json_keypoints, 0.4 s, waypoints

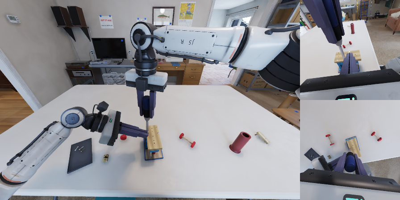R 467 12 233, 0 0 -100, -35 -94 0, 30. L 438 23 142, 14 -85 -50, -99 -16 0, 2. Base. Camera 158 0 495, 84 0 -54, 0 -100 0
{"right": {"points": [467.1, 12.2, 353.1, 476.0, 35.6, 233.1, 458.4, -11.4, 233.2]}, "left": {"points": [422.2, 125.2, 202.8, 427.8, 21.1, 142.4, 449.1, 24.4, 142.4]}, "base": [0.0, 0.0, 0.000]}

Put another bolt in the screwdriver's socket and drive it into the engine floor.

{"right": {"points": [467.1, 12.4, 345.1, 470.7, 21.5, 225.1, 463.7, 2.7, 225.2]}, "left": {"points": [423.2, 115.0, 182.4, 430.1, 11.0, 122.2, 449.9, 14.2, 122.3]}, "base": [-0.1, 0.0, 0.000]}
